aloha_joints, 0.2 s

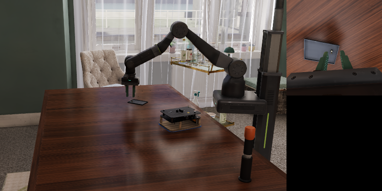R joints -7 64 53 -1 63 105, 726 12 813, 0 -1 -100, 99 -13 0, 32. Torso joints 435. Base. Camera 474 2078 1403, 8 -96 -27, -100 -8 1
[-0.121, 1.119, 0.933, -0.017, 1.094, 1.834, 0.29, 0.435, 0.000, 0.000, 0.000]

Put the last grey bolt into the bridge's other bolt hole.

[-0.127, 1.113, 0.960, -0.027, 1.079, 1.993, 0.30, 0.435, 0.000, 0.000, 0.000]
